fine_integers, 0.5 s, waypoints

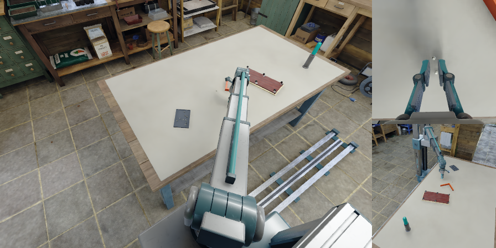R 579 -592 33, 7 1 -100, -1 -100 -1, 15. Base. Camera 18 130 902, 51 -33 -79, -54 -84 0
57877,-59161,3271,-31338,223,-1116,1531,0,0,0

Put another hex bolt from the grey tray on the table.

59101,-50494,5669,-27155,6851,-248,2030,0,-11,0
